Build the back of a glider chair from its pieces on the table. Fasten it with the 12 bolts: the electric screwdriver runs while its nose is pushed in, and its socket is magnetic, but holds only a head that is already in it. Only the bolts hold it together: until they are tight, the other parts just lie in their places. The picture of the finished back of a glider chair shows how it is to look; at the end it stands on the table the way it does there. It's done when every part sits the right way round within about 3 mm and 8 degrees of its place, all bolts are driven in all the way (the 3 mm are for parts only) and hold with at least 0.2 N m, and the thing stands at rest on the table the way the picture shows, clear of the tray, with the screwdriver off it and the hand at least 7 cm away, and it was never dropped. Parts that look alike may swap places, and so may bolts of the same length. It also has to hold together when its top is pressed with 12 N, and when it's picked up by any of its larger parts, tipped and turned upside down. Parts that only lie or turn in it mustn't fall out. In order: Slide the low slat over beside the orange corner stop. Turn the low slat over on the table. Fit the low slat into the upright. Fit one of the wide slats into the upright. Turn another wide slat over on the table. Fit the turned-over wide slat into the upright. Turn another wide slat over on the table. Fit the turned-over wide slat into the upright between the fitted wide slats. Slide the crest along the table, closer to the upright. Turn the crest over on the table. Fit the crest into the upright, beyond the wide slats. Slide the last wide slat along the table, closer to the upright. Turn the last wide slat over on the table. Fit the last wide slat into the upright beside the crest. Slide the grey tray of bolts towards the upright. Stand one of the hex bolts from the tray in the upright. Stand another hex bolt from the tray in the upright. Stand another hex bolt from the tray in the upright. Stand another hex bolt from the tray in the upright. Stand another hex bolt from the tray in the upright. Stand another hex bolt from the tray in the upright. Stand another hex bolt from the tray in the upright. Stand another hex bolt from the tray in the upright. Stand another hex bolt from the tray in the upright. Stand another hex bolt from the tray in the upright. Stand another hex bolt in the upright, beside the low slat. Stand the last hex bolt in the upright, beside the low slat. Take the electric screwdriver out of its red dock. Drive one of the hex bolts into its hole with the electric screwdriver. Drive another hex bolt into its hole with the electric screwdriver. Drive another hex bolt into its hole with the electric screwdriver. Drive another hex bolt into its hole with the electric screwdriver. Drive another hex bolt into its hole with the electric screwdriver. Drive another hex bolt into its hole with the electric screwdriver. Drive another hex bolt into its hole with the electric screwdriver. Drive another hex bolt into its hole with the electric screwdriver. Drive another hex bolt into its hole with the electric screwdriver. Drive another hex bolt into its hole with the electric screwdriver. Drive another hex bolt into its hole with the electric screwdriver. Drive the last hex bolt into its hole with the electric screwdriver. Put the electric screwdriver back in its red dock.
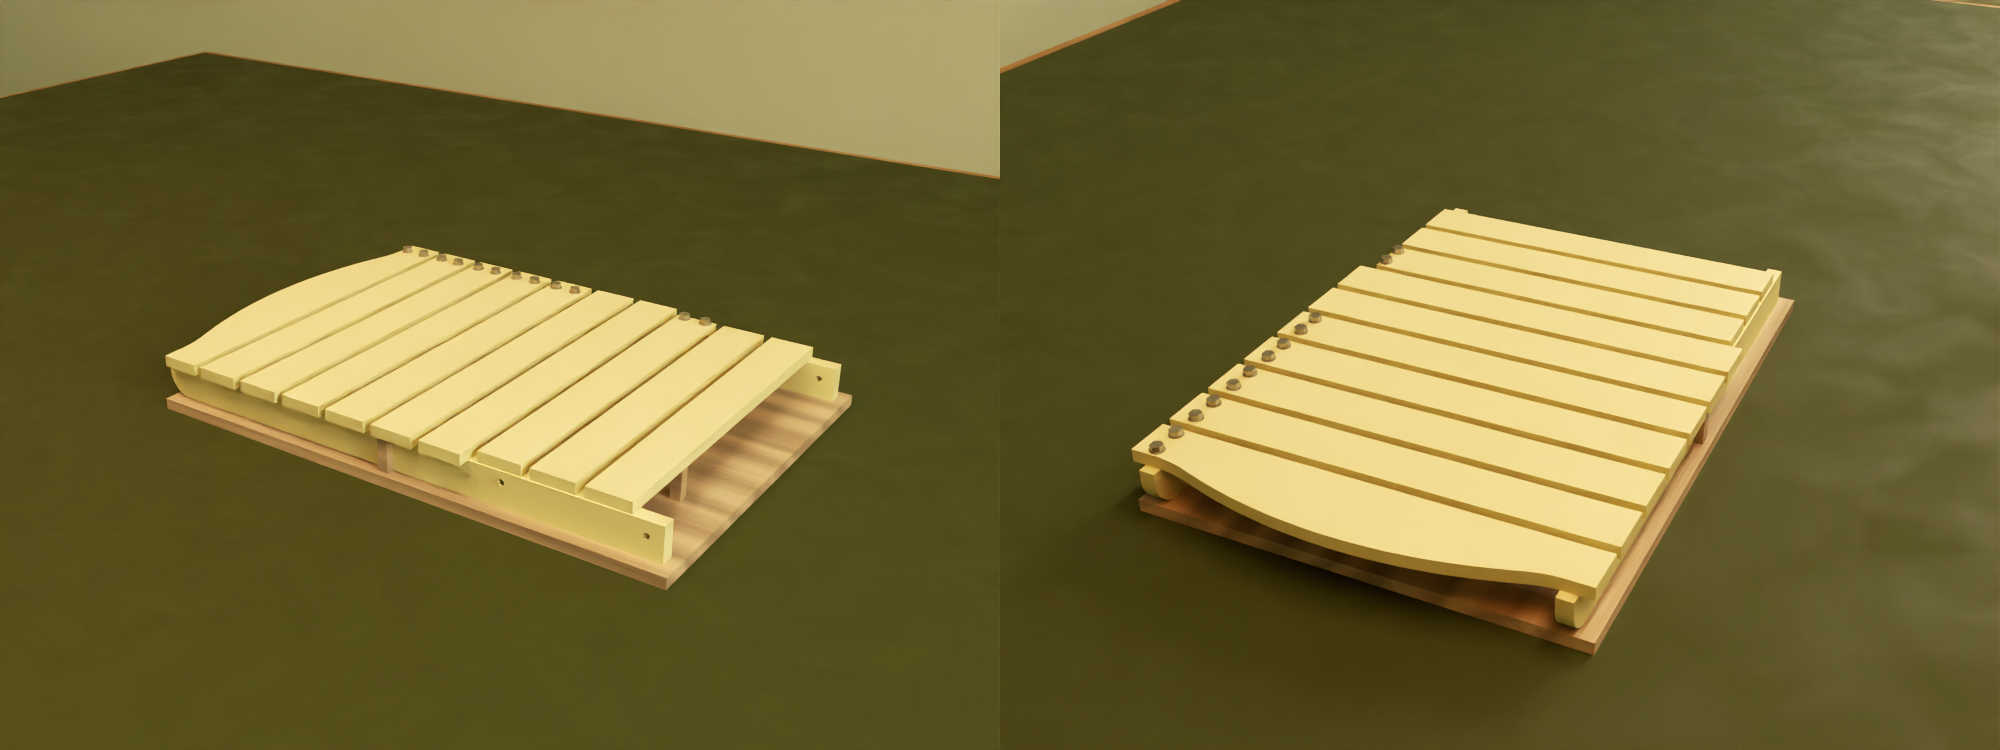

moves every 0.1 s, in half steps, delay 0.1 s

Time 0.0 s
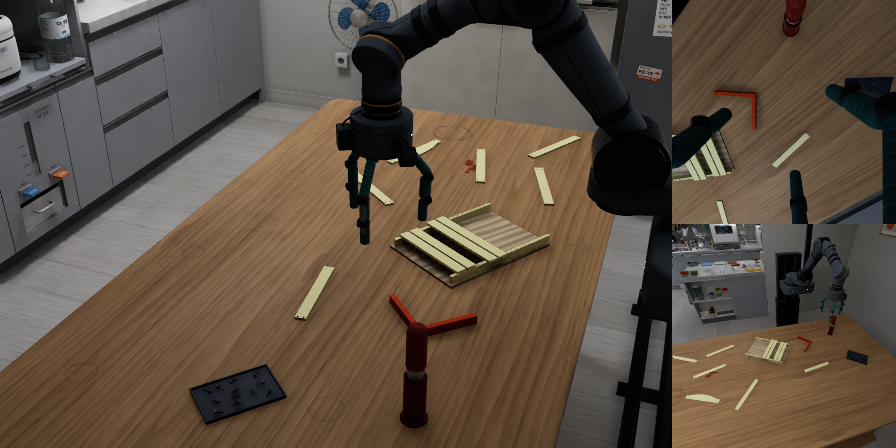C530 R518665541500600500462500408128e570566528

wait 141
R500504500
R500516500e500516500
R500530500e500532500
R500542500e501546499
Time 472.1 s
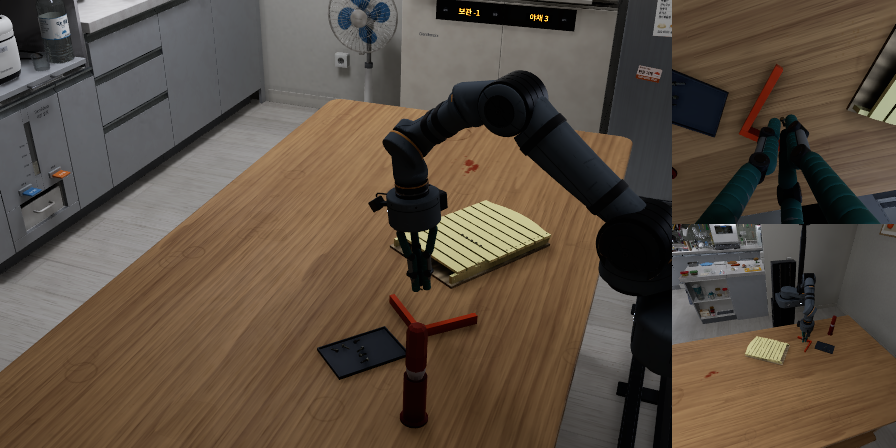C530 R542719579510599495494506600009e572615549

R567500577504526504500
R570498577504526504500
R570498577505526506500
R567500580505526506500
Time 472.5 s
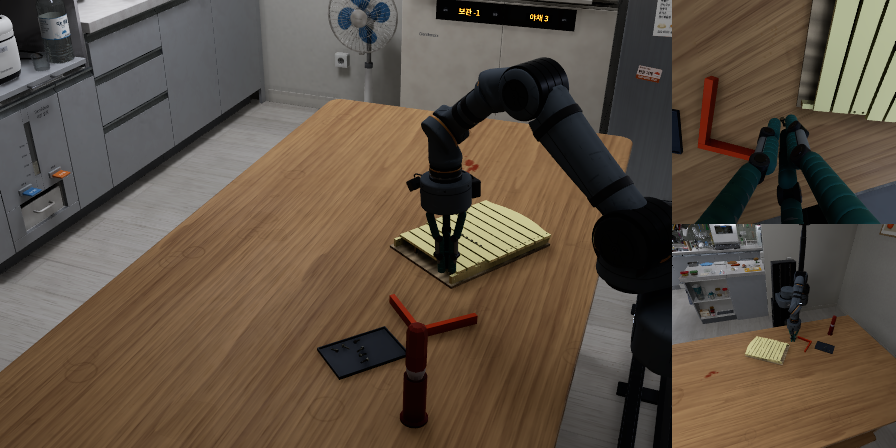C530 R557720595505600496514504599009e581613558

R566500578506526503500
R564502577506524503500
R562504574506522503500
R558506567506522503500
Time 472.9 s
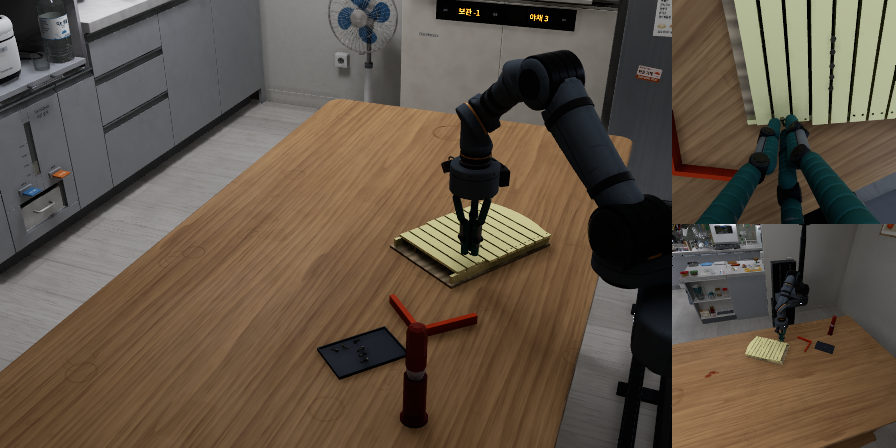C530 R571720612501600499532501595009e590612568

R544510549504516502500
R526510530504510502500
R511506514
R503502503500502500500
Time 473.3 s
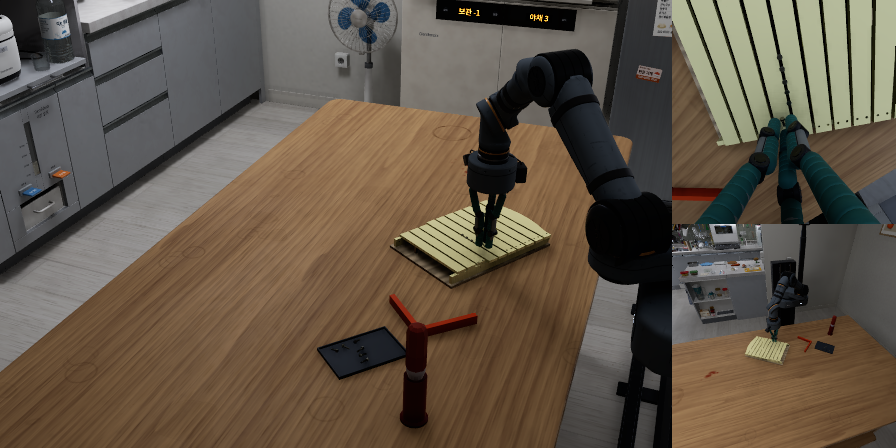C530 R579722622499600501542499591009e596614575

R500500500
hold
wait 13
R500502503
R503504506
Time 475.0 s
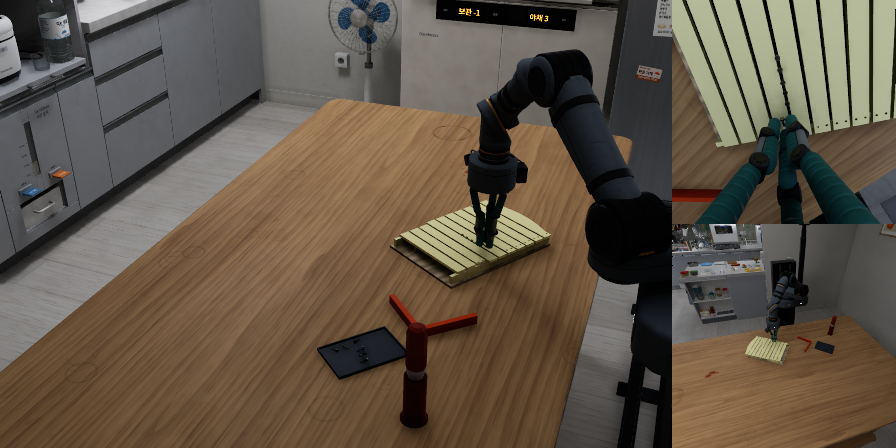C530 R579722622499600501542499591009e596614575

R505506506
R510508505
R508508503
R506508503501500501500
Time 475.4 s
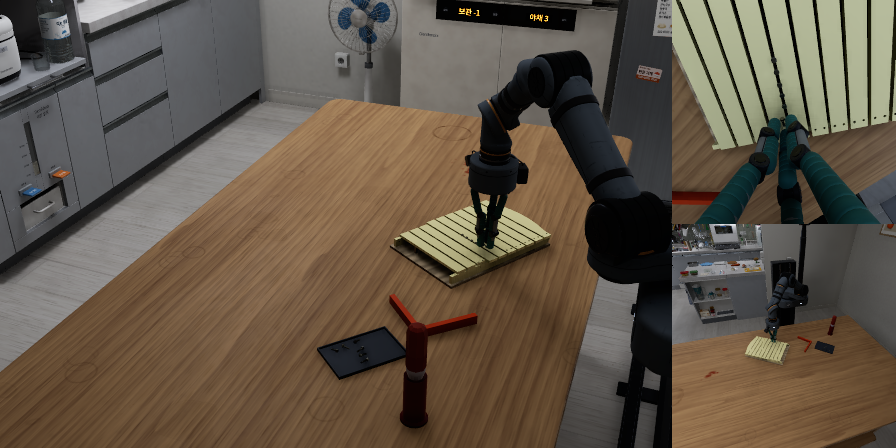C530 R580723623499600501542499591009e596615576

R503508503
R501510501
R500508503
R499506501
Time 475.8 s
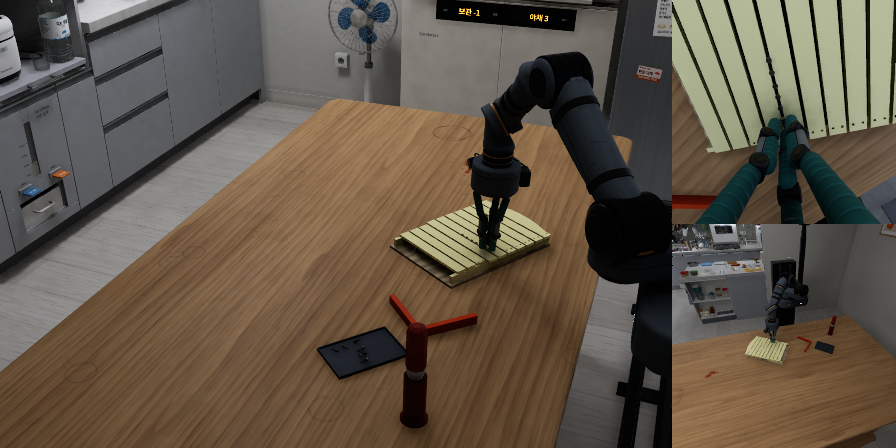C530 R581725623499600502542499591009e597616577

R500504500
hold
hold
R500500500500500500505
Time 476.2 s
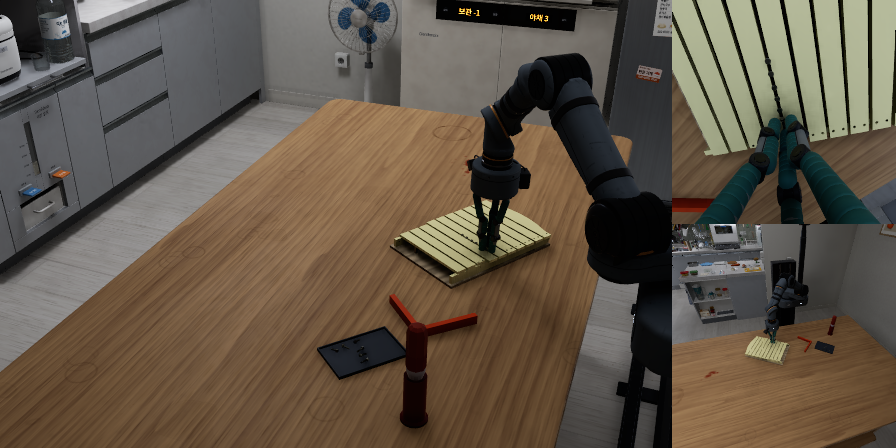C530 R581726623499600502542499591009e597616577

hold
hold
hold
hold
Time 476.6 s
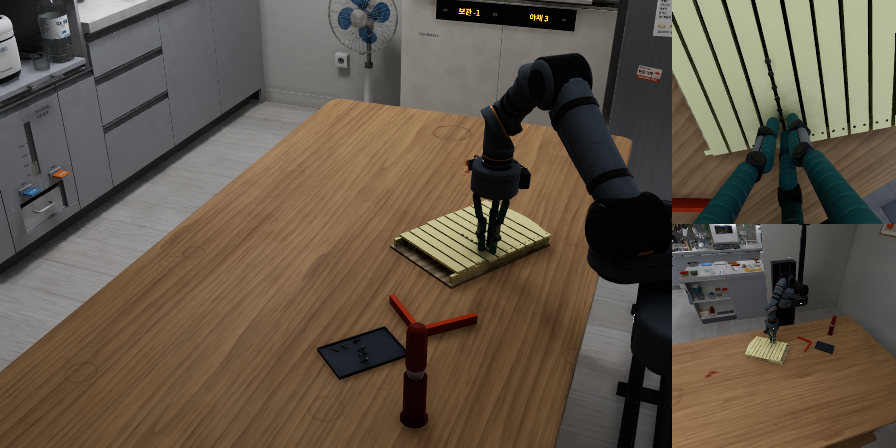C530 R581726623499600502542499591014e597616577

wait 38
R500498500
R500496500
R497488497
R495480491499498499500
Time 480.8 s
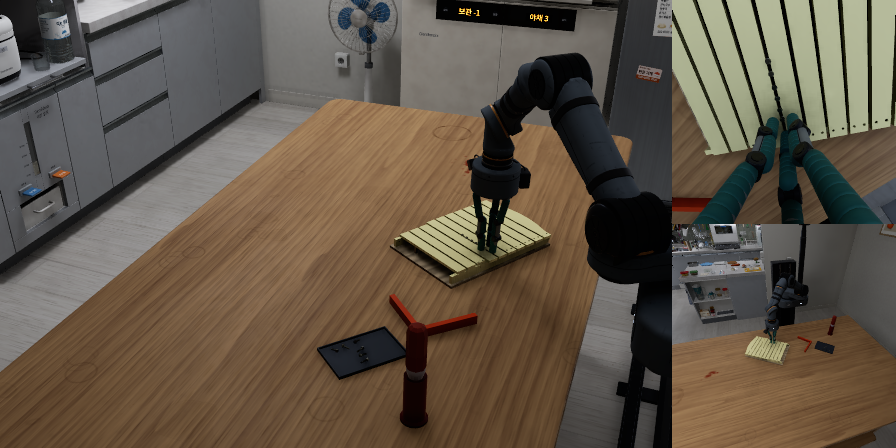C530 R581725623499600502542499591014e597616577

R478476477497496497500
R463480461497492497500
R445486445496490496500
R434492433493488496500
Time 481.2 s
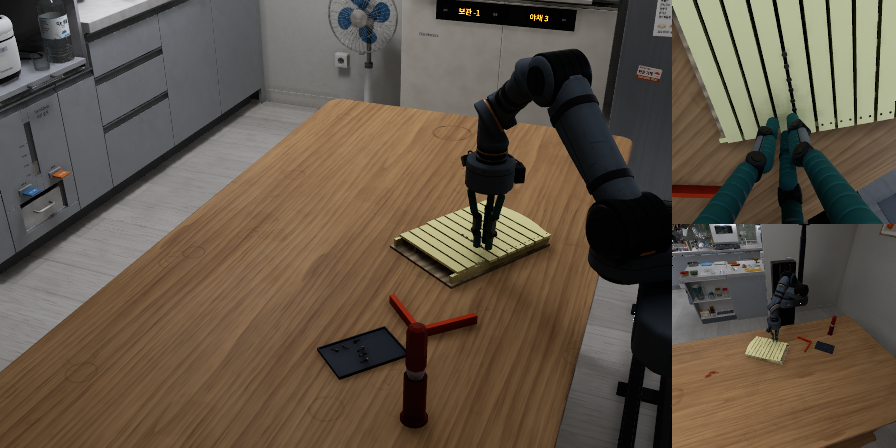C530 R577721619500600501539500592014e595613573

R430498429493486496500
R430500426495486494500
R429500424495486494500
R427498423493486496500
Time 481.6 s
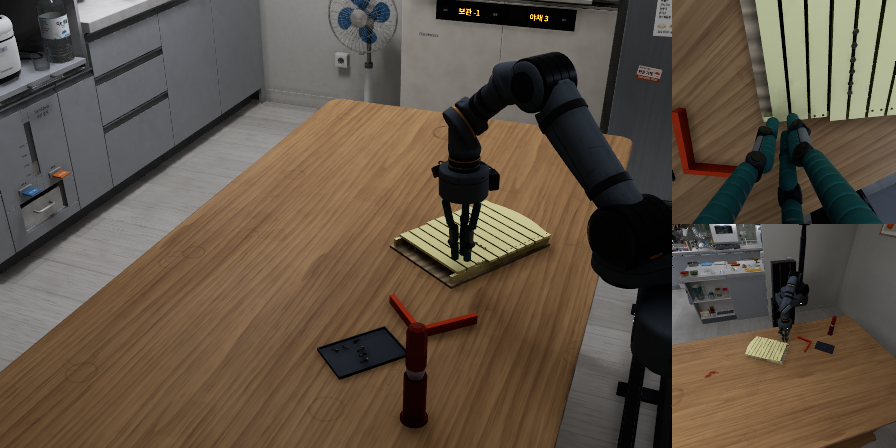C530 R562720604504600496530502595014e585613565

R427500423493486496500
R429500422495486494500
R427500423495486494500
R427500426493486496500e454524463
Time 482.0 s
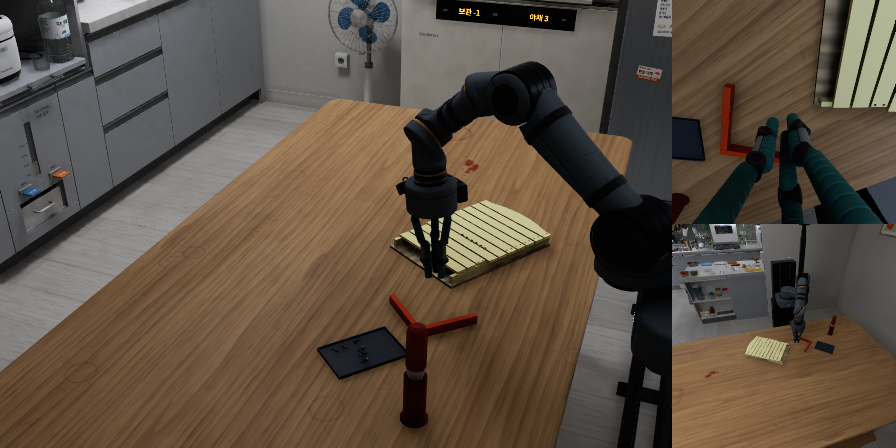C530 R547720587509599493520505598014e575615557

R428500427493486496500
R427498426496486496500
R427498426496486496500
R427498426495486494500
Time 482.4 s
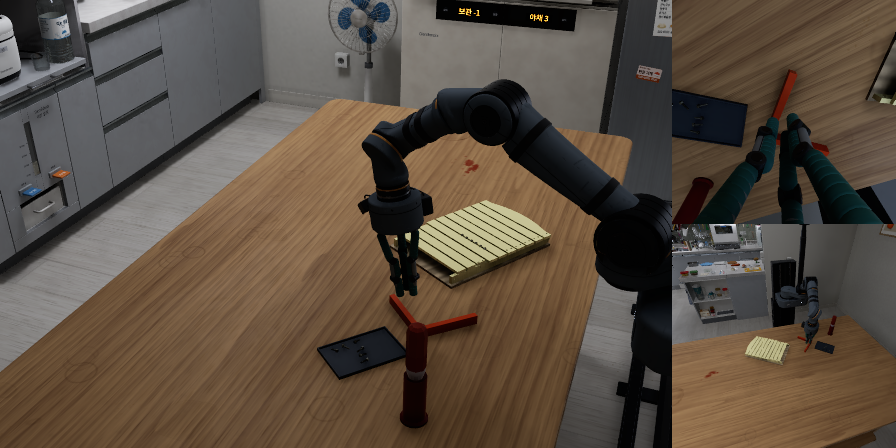C530 R531719571514599491510508599014e564620549

R427502426495486494500
R431508427496488496500
R438518435496488496500
R448528445494490497500
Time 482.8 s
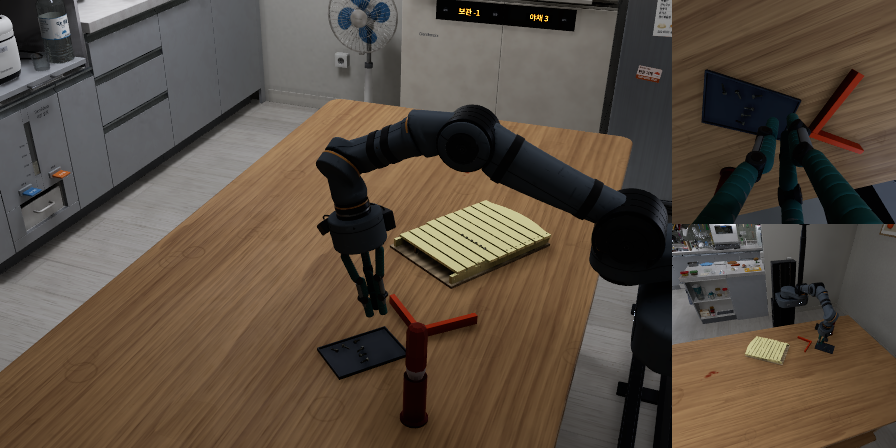C530 R516720554521597490500511599014e553629543

R463530464496492498500
R477526478
R489516488
hold
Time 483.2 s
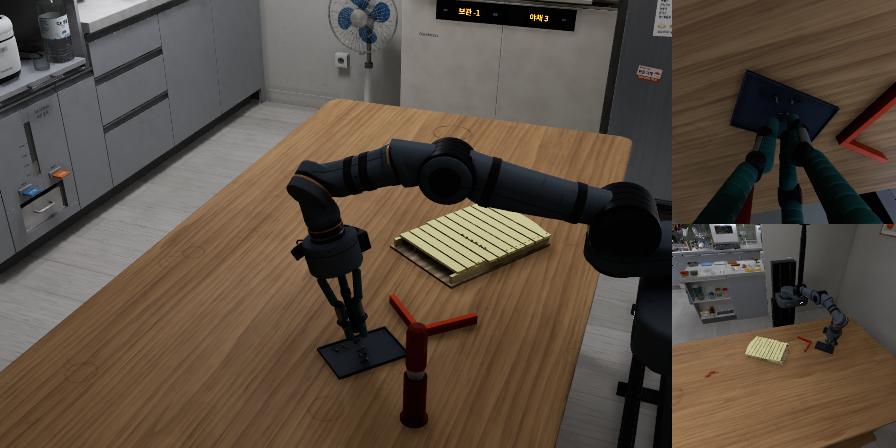C530 R507725545524596489494513599014e546641540

hold
hold
hold
hold
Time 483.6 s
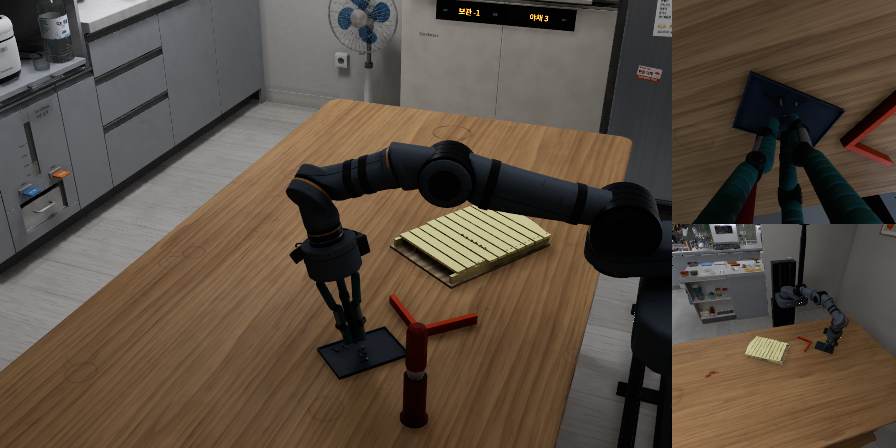C530 R507726545523597489495513599014e546642540

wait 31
R500500500500496500500
R499500501499492501500
R499502501497486503500
R499502501494478503500
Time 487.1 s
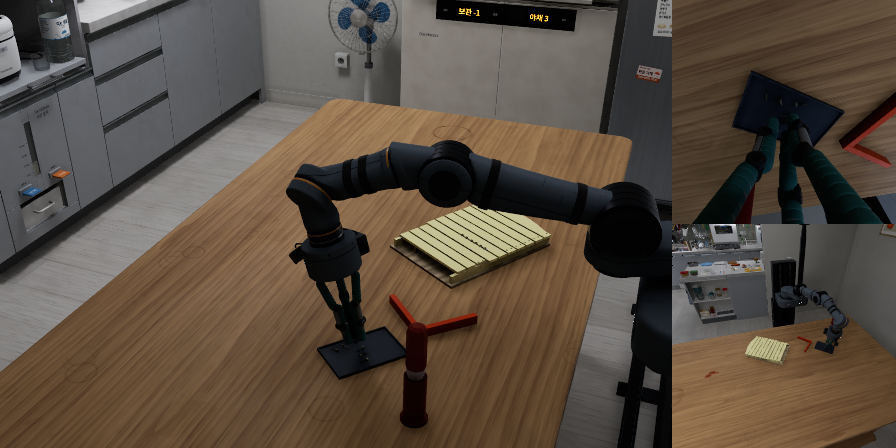C530 R507726545523597489492513599014e546642540

R499502501493472504500
R499502501494468505500
R500502500494466505500
R500504500494464505500
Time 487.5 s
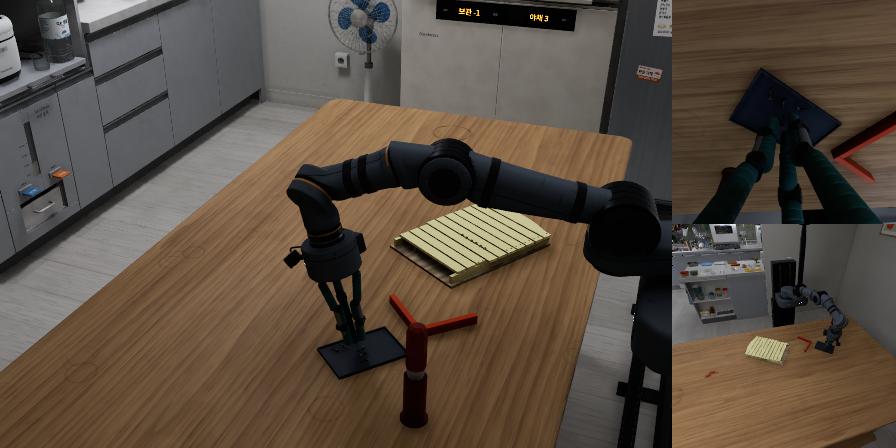C530 R507727545522597489472517595014e546641541

R499504501493466507500
R499502501493466507500
R499500501494466505500
R499502501493466504500
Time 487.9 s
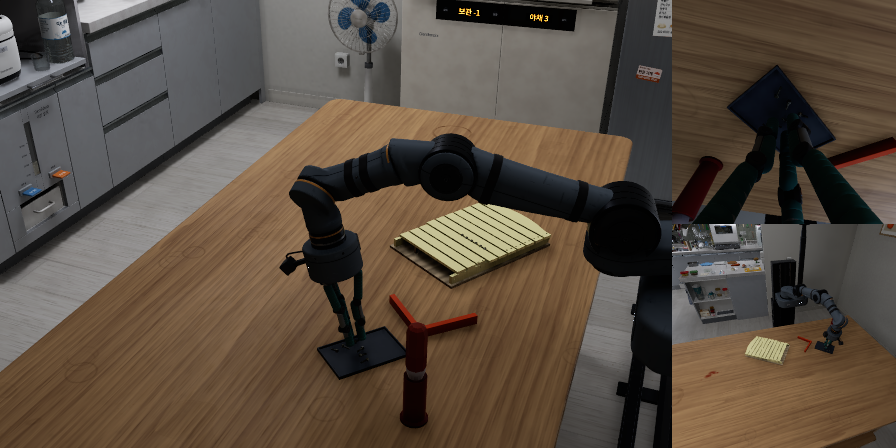C530 R506727545521597490448520583014e546639540

R499504501493466504500
R497504500493464507500
R499502499493466507500
R499502499494470505500
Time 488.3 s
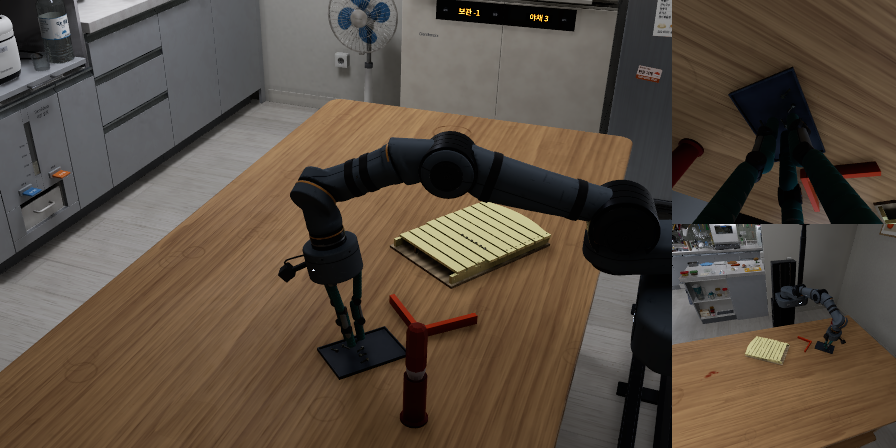C530 R506728546520598490427521565014e546638541

R497506500496474504500
R497508500497482503500
R499510501499490501500
R499510501499496501500
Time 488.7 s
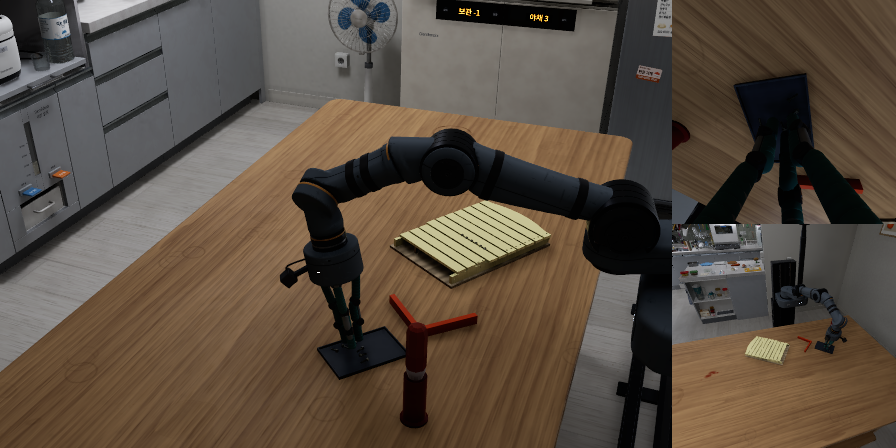C530 R506729545518598491415521549014e546637541

R499510501
R501506501
R500504500
R501504499
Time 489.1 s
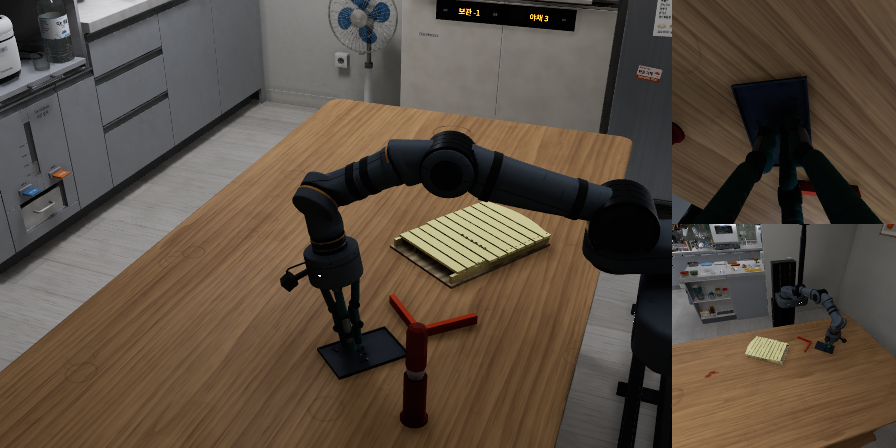C530 R505731546518598490414520547014e546638541

hold
R500504500
hold
R500504497
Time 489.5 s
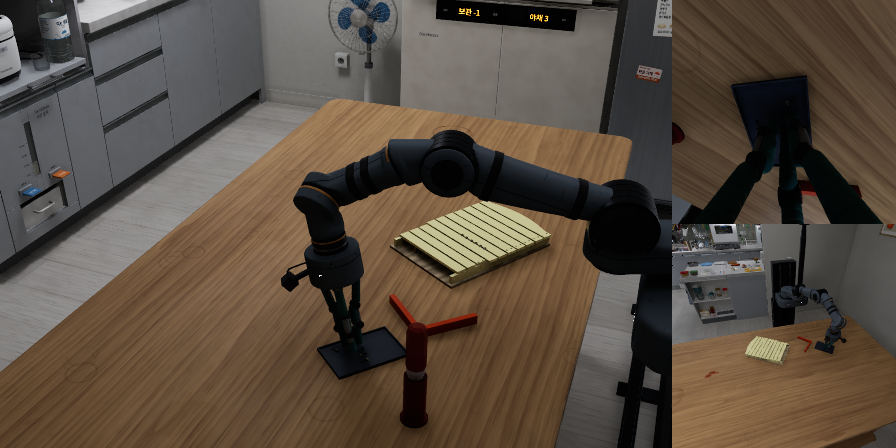C530 R506731546518598490414520547014e546638541

R503504494
R503504492
R503504489
R505504487
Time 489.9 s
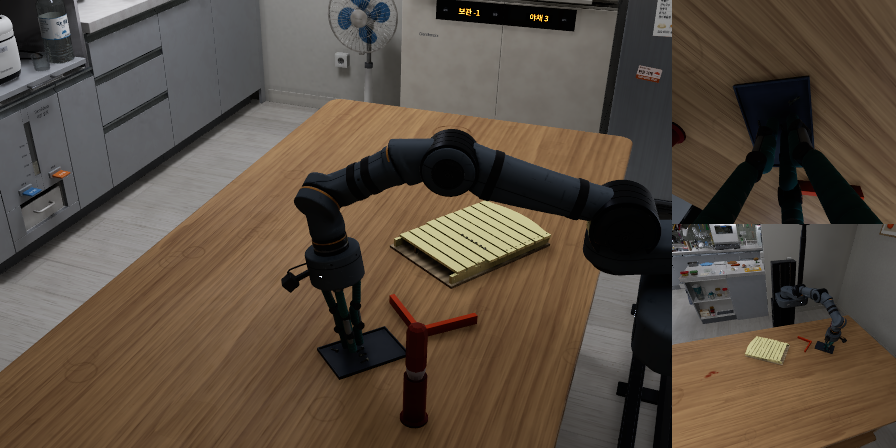C530 R506731545517598490414520548014e546637541

R505504487
R503504489
R505504490
R505504490
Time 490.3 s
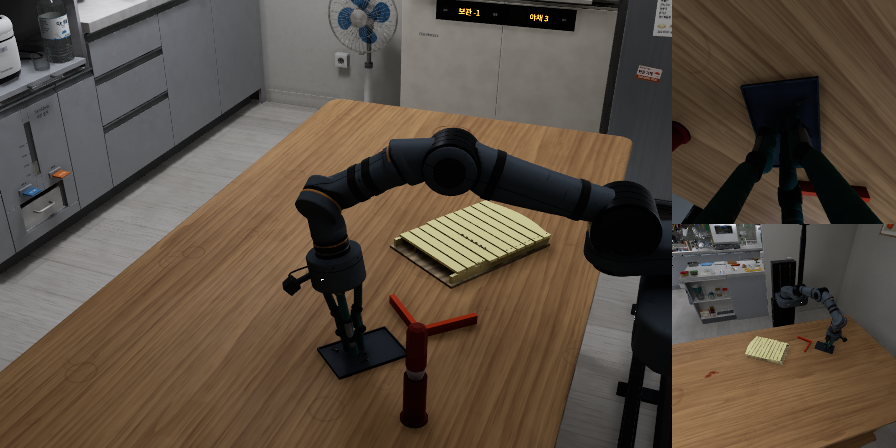C530 R507731542517598490414520547014e547636539

R503504492
R502504493
hold
R500504497
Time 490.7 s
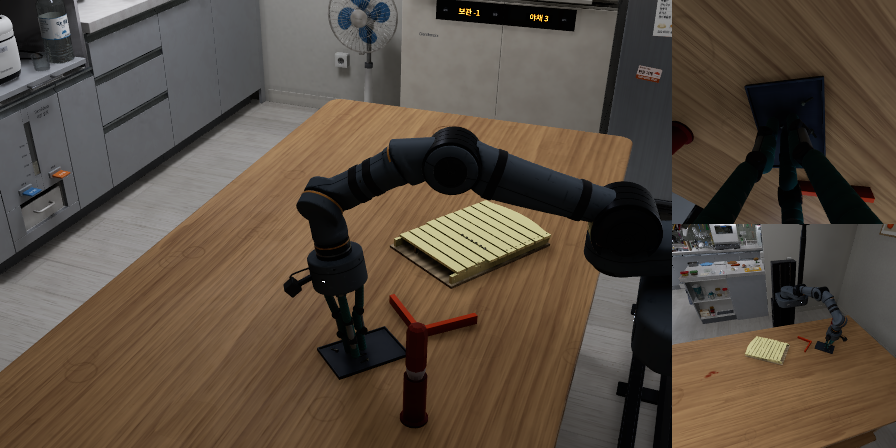C530 R507731541518598490414520548014e547635538

hold
R499502499
R499498499
R499494499
R500490500
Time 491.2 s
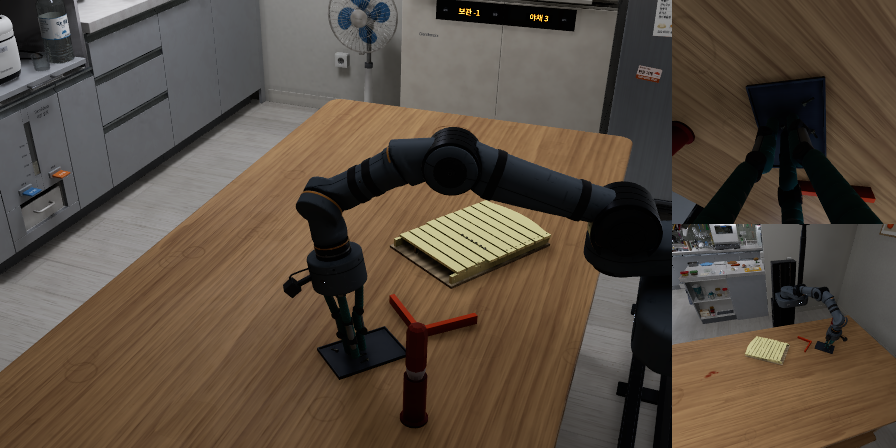C530 R507731541518598490414520548014e547635538

R500488500
R500488500
R500490500
R500494500
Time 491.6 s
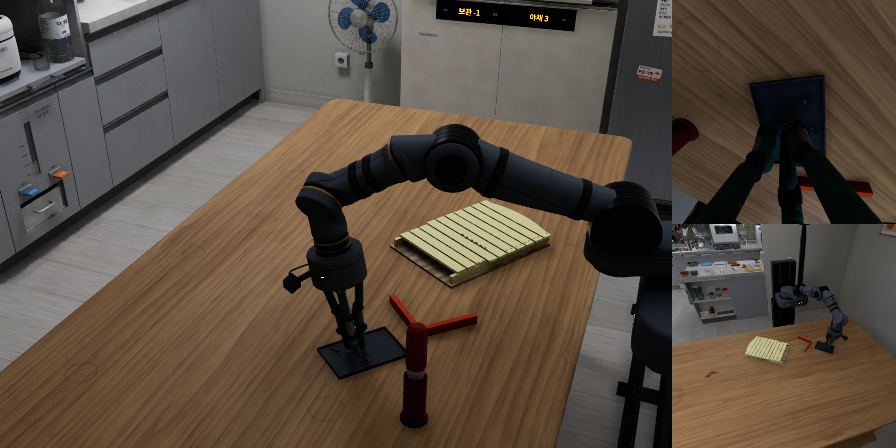C530 R507728541518598490414520547014e547634538

hold
hold
hold
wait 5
R500494500501504499500
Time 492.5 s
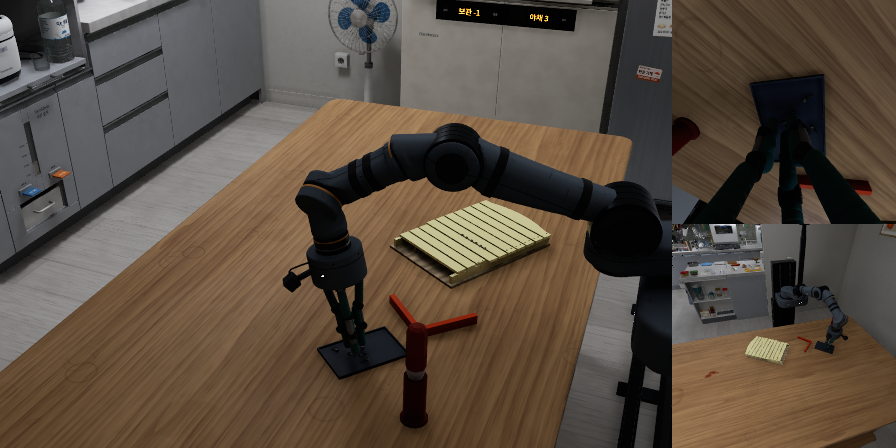C530 R507728541518598490414520547014e547633538

R501488501501510499500
R503478500504518499500
R503470500506528497500
R500468497507532496500
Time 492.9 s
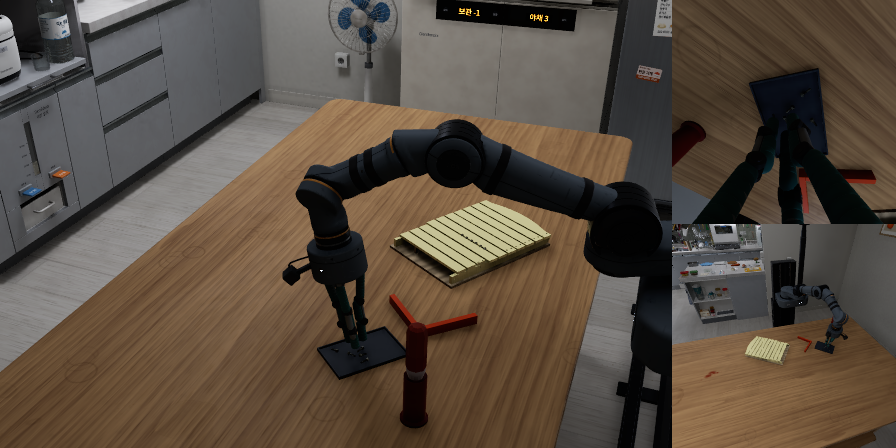C530 R507724541518598491420520556014e548632538

R500474500507536496500
R501484499507536496500
R503490500507536496500
R501496499507536496500
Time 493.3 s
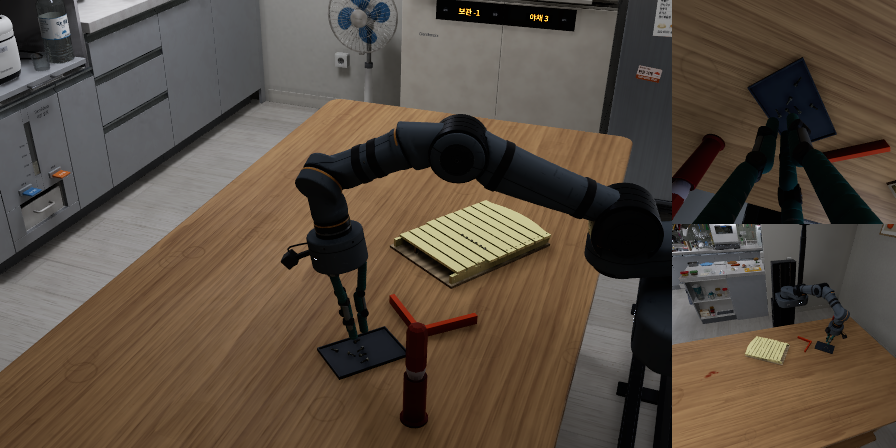C530 R508719541518598491438518577014e549629537

R501498499507536493500
R501502499507538493500
R501504501506536495500
R503510500504536493500
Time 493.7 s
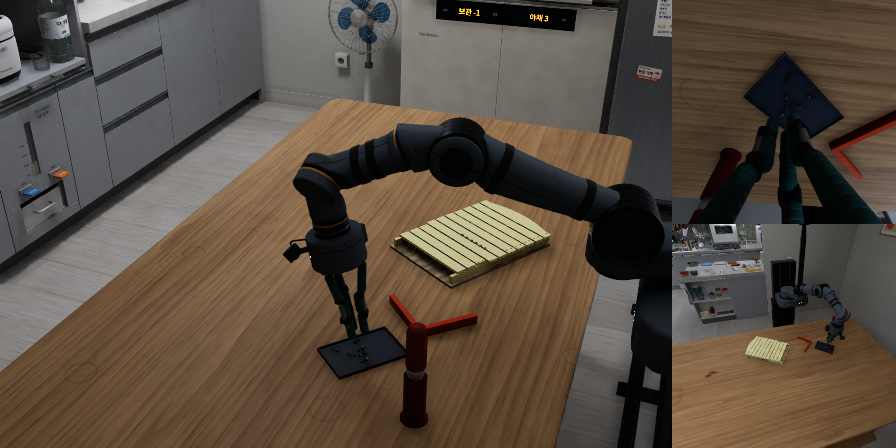C530 R508719540520598491463516591014e549630536

R503516500504536493500
R501524499504534493500
R500528497504532493500
R500522497503524494500
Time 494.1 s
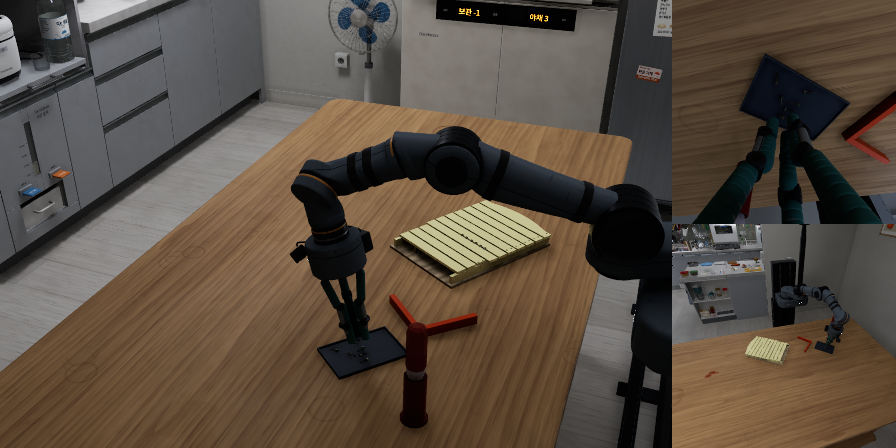C530 R508723540522597489489514598014e548634537

R501514499500516497500
R500508500500508500500
hold
R500500500
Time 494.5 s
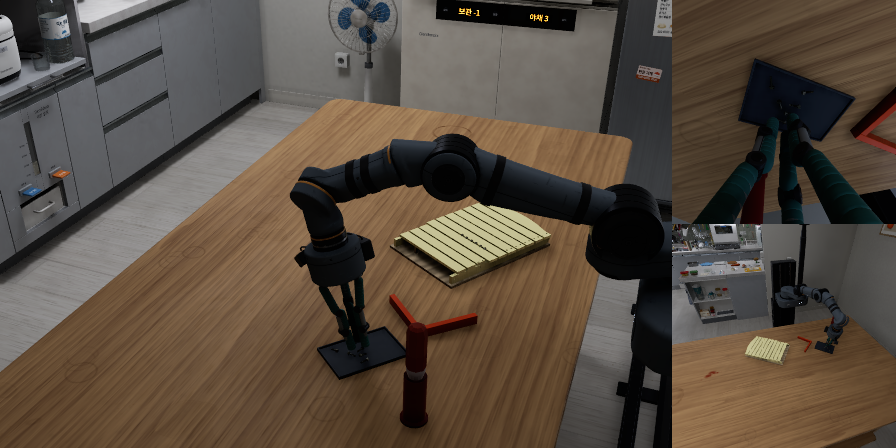C530 R508726540523597487500513599014e547638538

hold
hold
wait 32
R500498500500498500500
R499492501500494500500
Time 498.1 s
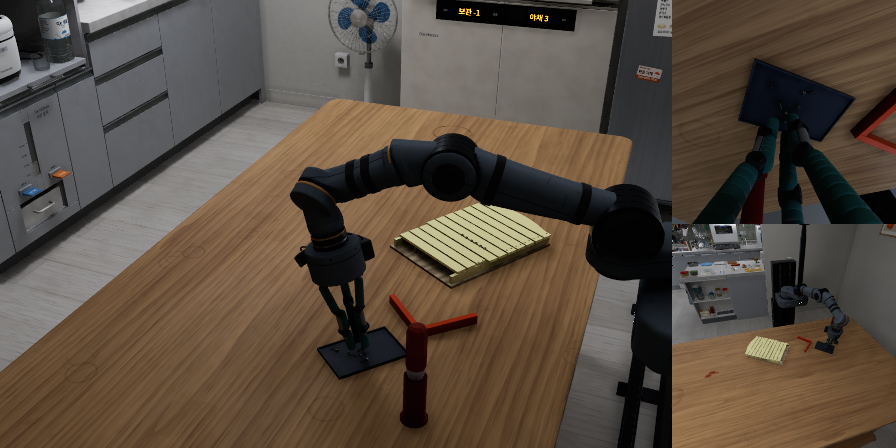C530 R508726540523597487499513599014e547638537

R499484501500486500500
R497478503500476500500
R496476501500470500500
R494478503500466500500
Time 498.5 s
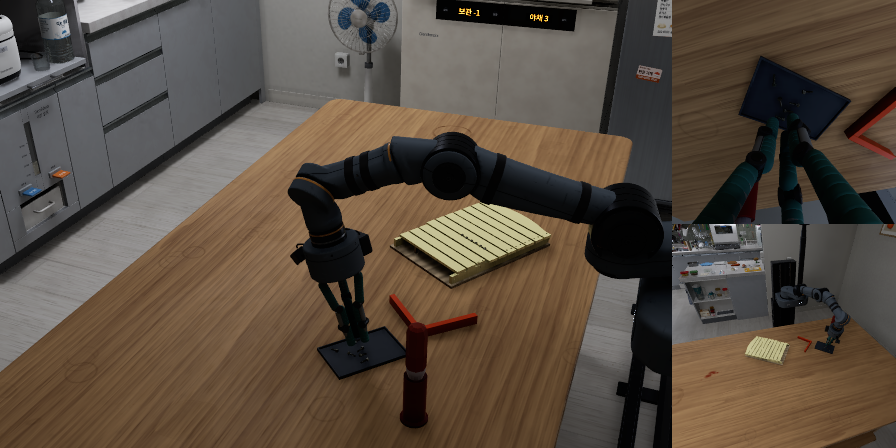C530 R508723541524597490489513599014e546637537

R496484504500464500500
R496490504500462500500
R496496504500462500500
R494500503501464499500
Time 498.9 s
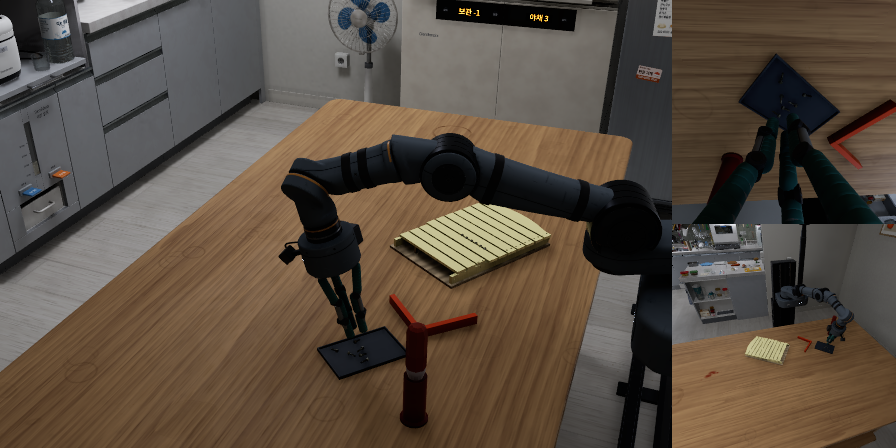C530 R507719541525597497463513592014e546637536

R496500504501464499500
R496500504500464500500
R496500504500464500500
R496500504500462500500
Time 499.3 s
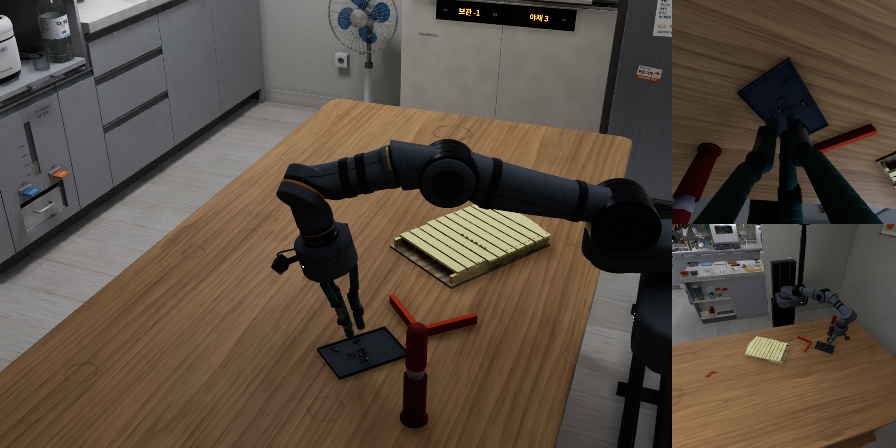C530 R506719542526597504439513578014e545638534

R493500504500462500500
R494498505500464500500
R494498505500464500500
R496498504500464500500
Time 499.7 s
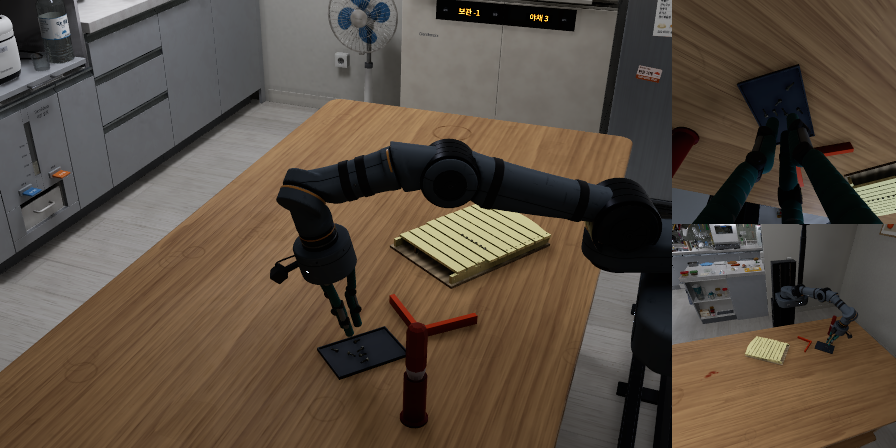C530 R505719543524597511420513558014e545637532

R494500503500464500500
R494500503500464500500
R493500504500464500500
R493500504500464500500
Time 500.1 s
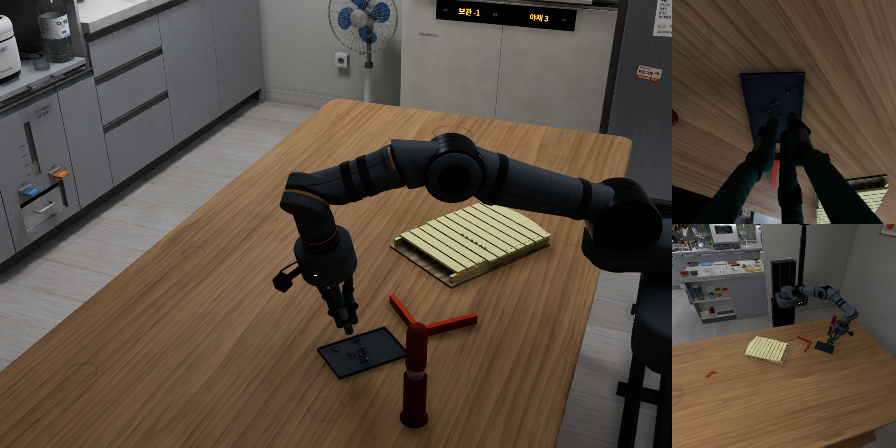C530 R504719544520597517407513534014e546634530

R494500505500462500500
R493500504500462500500
R493498504500464500500
R494500503500464500500
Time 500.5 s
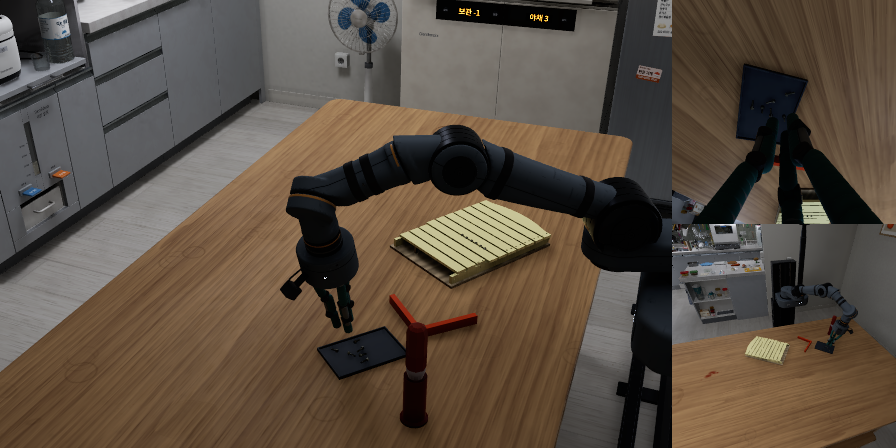C530 R502719545515597522401513507014e547630529

R493500504500464500500
R494500503500464500500
R493498504499464501500
R493500501499464501500
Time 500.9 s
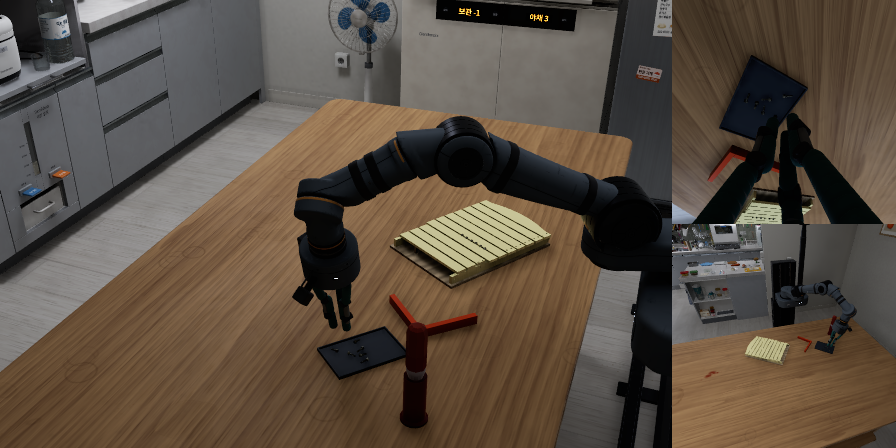C530 R501719546508596525403514480014e549626528

R493500501500464500500
R494500503500464500500
R493498504500462500500
R493500504500464500500
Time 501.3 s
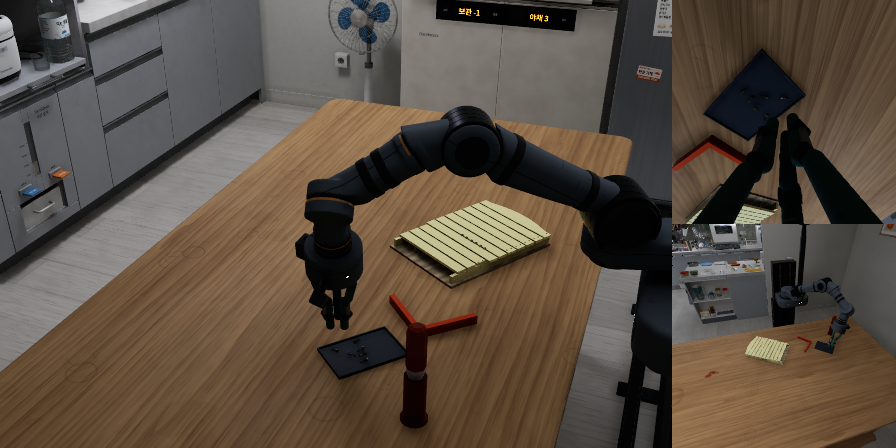C530 R499719546501597526412513454014e551622529

R493500501500464500500
R493500501500464500500
R493500501500464500500
R494500503500464500500
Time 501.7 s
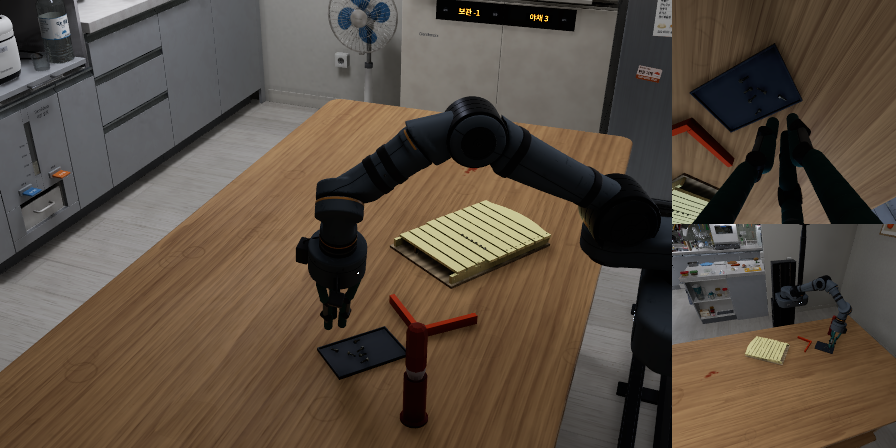C530 R498719547494597525428513432014e554619530

R494502503500462500500
R494502503499464501500
R496506501499464501500
R496512501500464500500
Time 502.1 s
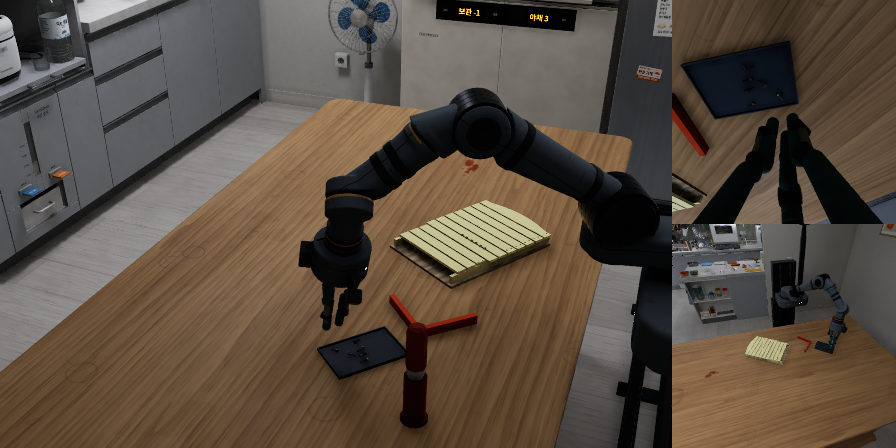C530 R496719547487597523450513415014e556616532

R494518500499464499500
R493526501499466499500
R493526501500472500500
R496520501500482500500
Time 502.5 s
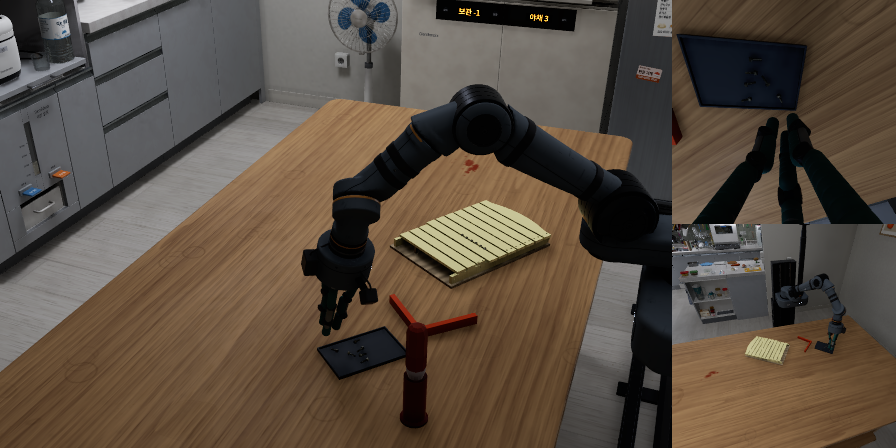C530 R495723547482597518474513404014e556616535

R499512501499490501500
R500504500499494501500
R500500500500498500500
hold
